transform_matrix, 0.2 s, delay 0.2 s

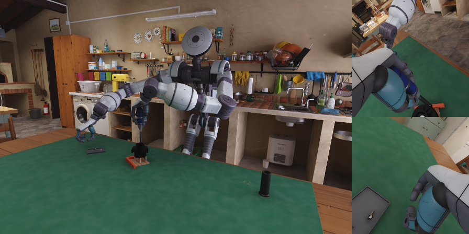R 775 -530 47, 0 -1 -100, 86 -50 0, 4, tips 24 40 133, 27 76 135, 8 54 93. L 714 -95 238, -5 -3 -100, 18 98 -4, 27, tips 21 -34 153, 33 -81 154, 8 -81 154. Base. Camera 1669 665 531, -86 -46 -21, -48 88 2
right matrix: 0.503 0.864 -0.003 0.775 0.864 -0.503 -0.005 -0.530 -0.006 0.001 -1.000 0.047; gripper: 0.004; thumb: 0.024 0.040 0.133; index: 0.027 0.076 0.135; middle: 0.008 0.054 0.093
left matrix: -0.983 0.176 -0.045 0.714 0.177 0.984 -0.031 -0.095 0.039 -0.038 -0.999 0.238; gripper: 0.027; thumb: 0.021 -0.034 0.153; index: 0.033 -0.081 0.154; middle: 0.008 -0.081 0.154
base: 0.000 0.000 0.000

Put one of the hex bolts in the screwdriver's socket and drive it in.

right matrix: 0.503 0.864 -0.002 0.775 0.864 -0.503 -0.005 -0.530 -0.006 0.001 -1.000 0.048; index: 0.026 0.076 0.135; middle: 0.008 0.054 0.092
left matrix: -0.983 0.176 -0.044 0.714 0.177 0.984 -0.031 -0.096 0.038 -0.038 -0.999 0.243; gripper: 0.012; thumb: 0.023 -0.061 0.145; index: 0.032 -0.066 0.150; middle: 0.008 -0.068 0.149
